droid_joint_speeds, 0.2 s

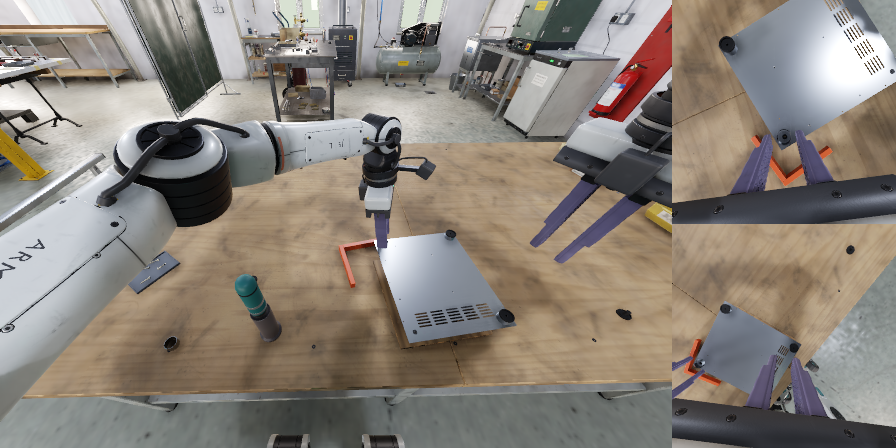R joints 113 71 -89 115 -73 107 -73, 369 -331 267, 0 0 -100, -87 -50 0, 24. L joints 95 -12 -107 44 -65 75 -52, 527 -119 113, -4 -17 -98, -97 26 0, 39. Torso joints 321. Base. Head 0 45. Camera 151 0 532, 71 0 -71, 0 -100 0

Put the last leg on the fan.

[0.00, -0.02, 0.00, 0.00, 0.00, 0.00, 0.02, 0.81, 0.26, 0.45, 0.08, 0.61, 0.03, 0.05, 0.15, 0.68, 0.000, 0.000, 0.000, 0.00, 0.00, 0.00]
